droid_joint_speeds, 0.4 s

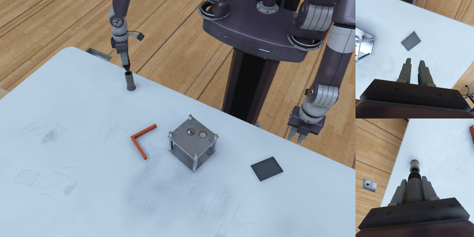R joints 54 40 34 84 0 21 0, 301 -513 963, 1 -1 -100, 81 59 0, 38. L joints 17 16 42 93 0 28 -13, 403 293 1050, 0 0 -100, -7 100 0, 22. Torso joints 867. Base. Camera 1037 190 1863, -50 -29 -81, -49 87 0

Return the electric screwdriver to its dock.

[0.00, 0.12, 0.02, -0.08, 0.00, -0.06, 0.00, 1.00, 0.00, 0.00, 0.00, 0.00, 0.00, 0.00, 0.00, 0.77, 0.000, 0.000, 0.000, 0.000]
